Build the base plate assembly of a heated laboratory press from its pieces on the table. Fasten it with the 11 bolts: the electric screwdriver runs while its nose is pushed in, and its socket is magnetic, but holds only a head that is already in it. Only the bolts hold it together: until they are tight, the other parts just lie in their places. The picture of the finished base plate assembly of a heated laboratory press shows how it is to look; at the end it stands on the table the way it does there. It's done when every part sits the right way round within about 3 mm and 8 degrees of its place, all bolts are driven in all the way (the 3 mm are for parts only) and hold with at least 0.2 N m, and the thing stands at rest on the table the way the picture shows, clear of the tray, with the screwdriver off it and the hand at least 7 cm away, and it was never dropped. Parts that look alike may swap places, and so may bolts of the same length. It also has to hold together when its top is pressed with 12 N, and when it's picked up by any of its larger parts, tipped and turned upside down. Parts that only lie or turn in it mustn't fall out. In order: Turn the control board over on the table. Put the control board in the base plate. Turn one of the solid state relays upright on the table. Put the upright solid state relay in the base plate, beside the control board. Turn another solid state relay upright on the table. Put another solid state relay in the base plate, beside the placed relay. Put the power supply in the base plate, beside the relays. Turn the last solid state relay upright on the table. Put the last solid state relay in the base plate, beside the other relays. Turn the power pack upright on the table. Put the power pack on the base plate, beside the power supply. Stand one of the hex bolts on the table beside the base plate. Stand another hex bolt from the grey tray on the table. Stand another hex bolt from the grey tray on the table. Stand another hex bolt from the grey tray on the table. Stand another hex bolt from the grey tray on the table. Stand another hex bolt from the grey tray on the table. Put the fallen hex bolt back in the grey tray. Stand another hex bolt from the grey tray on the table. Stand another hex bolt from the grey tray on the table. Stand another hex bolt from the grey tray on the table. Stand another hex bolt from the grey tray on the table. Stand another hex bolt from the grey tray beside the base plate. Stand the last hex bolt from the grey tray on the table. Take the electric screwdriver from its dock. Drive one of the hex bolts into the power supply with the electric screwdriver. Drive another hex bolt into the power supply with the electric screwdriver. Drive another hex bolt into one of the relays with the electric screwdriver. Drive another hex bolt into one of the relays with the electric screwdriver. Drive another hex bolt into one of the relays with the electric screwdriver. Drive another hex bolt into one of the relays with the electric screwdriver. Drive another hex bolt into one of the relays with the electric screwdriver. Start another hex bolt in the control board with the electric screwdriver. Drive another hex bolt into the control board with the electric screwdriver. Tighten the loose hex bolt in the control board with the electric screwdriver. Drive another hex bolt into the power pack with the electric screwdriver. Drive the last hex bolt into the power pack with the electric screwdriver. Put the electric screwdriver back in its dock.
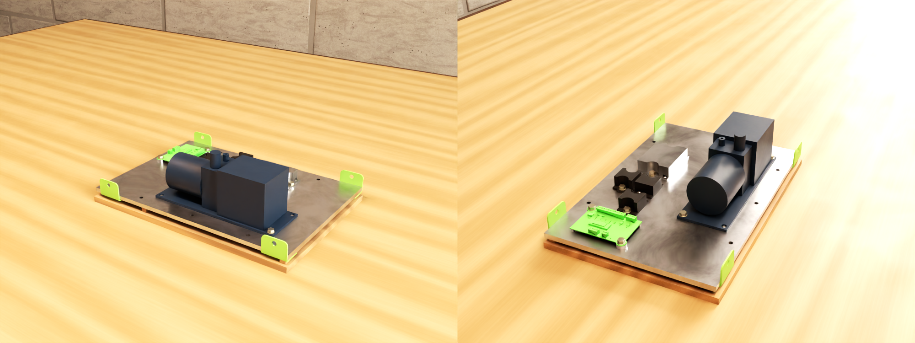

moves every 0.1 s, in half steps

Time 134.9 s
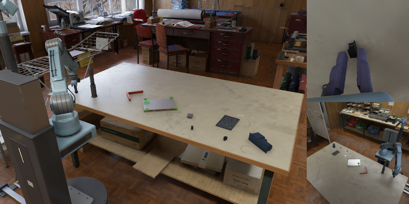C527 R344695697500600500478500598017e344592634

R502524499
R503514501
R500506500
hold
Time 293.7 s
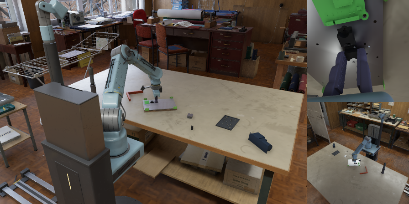C527 R501693639501600501490499600018e453596592

R500500500502500499507
hold
hold
hold
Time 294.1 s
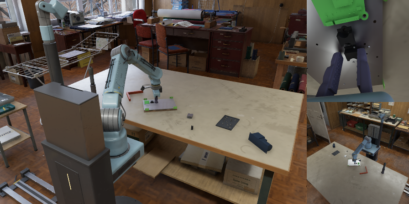C527 R501693639501600502490498600025e453595592

R500498500
R501494502
R501480502
R499468503
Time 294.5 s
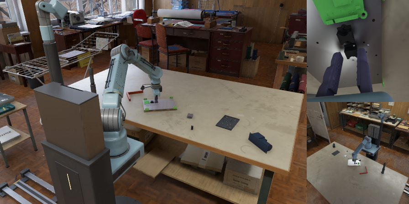C527 R501692640501600502490498600025e452595591

R499464503
R501472502
R502484499
hold
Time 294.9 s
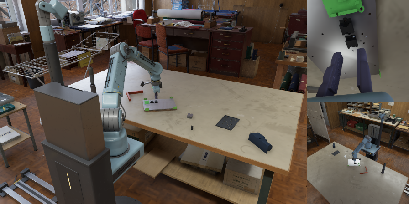C527 R501686640501600502490498600025e452592590

hold
hold
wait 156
R503500497500496500505
R509498490498492501500
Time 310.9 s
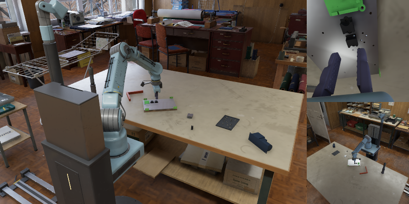C527 R502685639501600502488498599030e452592589

R520496478498486501500
R534498464500478500500
R545498454501470502500
R550498450501466502500
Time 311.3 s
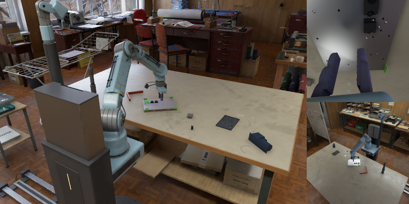C527 R510685631500600502470498595030e459588586

R551500448500466500503
R549500448497466499500
R553498445497464499504
R553498445500466500500
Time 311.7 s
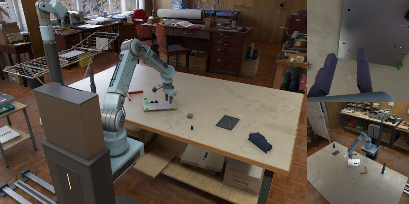C527 R521685619500600501445499584035e469585580

R551500448500466500500
R550502450498466501500
R551502448498466501504
R553500447500466500500
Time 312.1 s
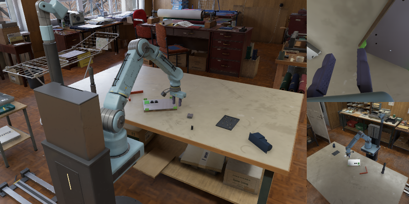C527 R533685608499600500425499566039e479583573

R551500448499466498500e539496473
R549502448499466498500
R549504448500466500500
R551506448500468500500
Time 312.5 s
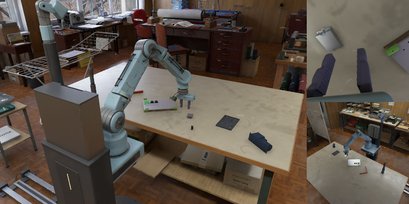C527 R542685597500600500412500548039e489582566

R542508457500474500500
R528508473500480500500
R515504484499488498500
R504502494
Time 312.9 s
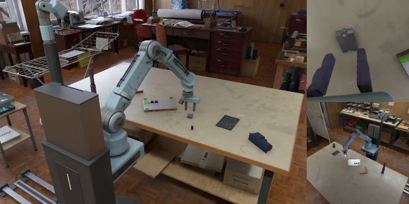C527 R549687591500600500406500533039e494583562

R501500497500500500500
hold
hold
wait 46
R500502500
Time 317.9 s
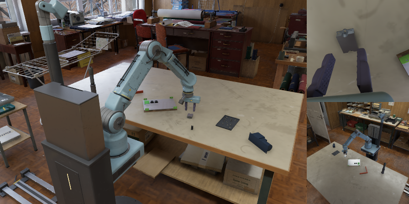C527 R549687590500600500406500533039e495583562

R501508502
R501516502
R503526501
R503534503
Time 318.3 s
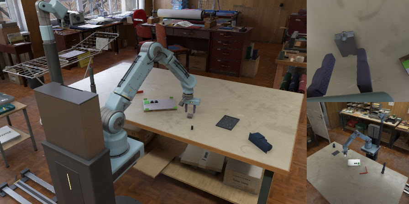C527 R550691591500600500406500533039e496584563

R501534504
R501528502
R500522500
R501512502
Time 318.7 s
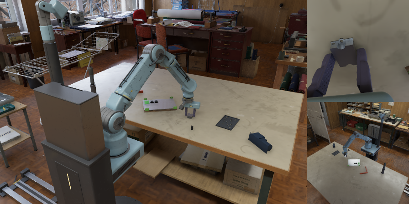C527 R550697591500600500406500533039e499588565

R500504500
hold
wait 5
R500500500502500499503
R502500499
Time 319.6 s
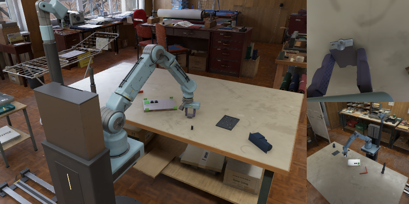C527 R550697591500600500406500533042e499588564

R504500499500500500492
R504500501
hold
hold
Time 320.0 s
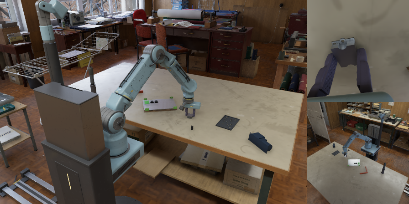C527 R551697591500600500406500533034e499589564

R499500498500500500490
hold
hold
hold
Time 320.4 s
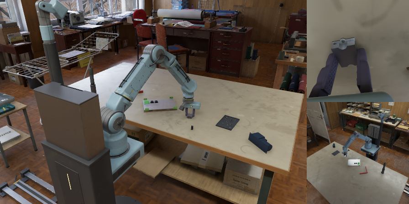C527 R551697591500600500406500533032e499588564

hold
R500500500500500500490
hold
hold
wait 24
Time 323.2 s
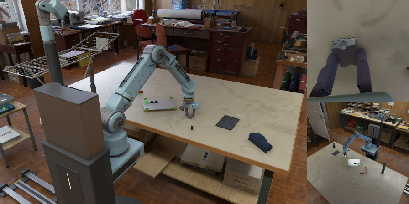C527 R551697591500600500406500533032e499588564

R501496502
R501488502500502500500
R494476508500506500500
R487462517500512500500
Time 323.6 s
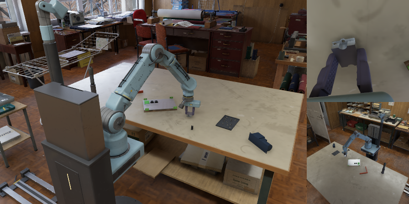C527 R550694592500600500407500536032e498587564

R477458532500518500500
R467462544500526500500e454488525
R459472553500532500500
R458478555500534500500
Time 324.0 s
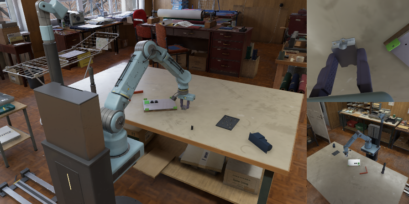C527 R542686602501600501416500555032e488584569

R460486555500534500500
R461490557500536500500
R461494557500534500500
R459496557500534500500
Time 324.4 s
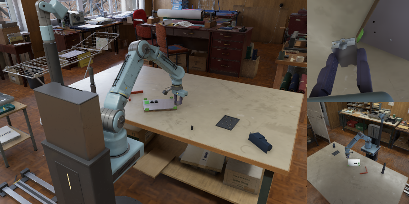C527 R534684615501600500434500575032e480585576

R458498555500534500500
R459498557500534500500
R460500555500534500500
R458502555500534500500
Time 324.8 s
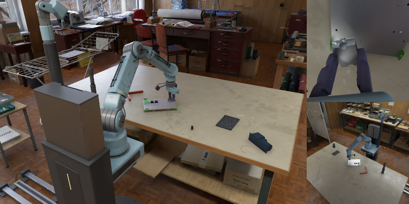C527 R526684625501600500453500588032e471589583

R458506555500534500500
R461508557500534500500
R463514556500534500500
R463520551500532500500e467536533
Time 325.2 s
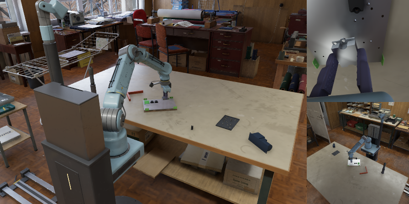C527 R516686639501600499481501598032e464595590

R472520540502524499500
R482518526502514499500
R492512513501508502500
R498504505
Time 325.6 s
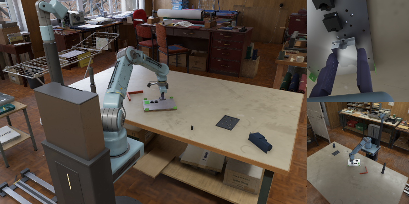C527 R512690644500600500491500600032e460600594

hold
hold
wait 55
R500502500
R500504500499502498500
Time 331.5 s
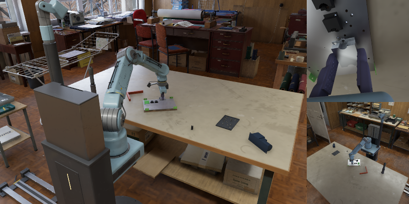C527 R512690644500600500491500600032e460600594

R500508500
R500508500500500500500
R502510499
R502510499
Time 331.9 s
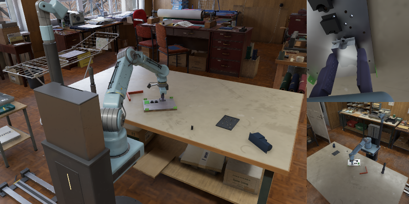C527 R513692644501600500491500600032e460601595

R500508500
R500508500
R500508500
R500506500
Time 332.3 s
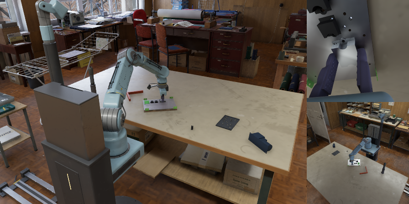C527 R513694644501600500492500600032e461602595

R502506499
R500506500
R500508500
hold
R500500500
hold
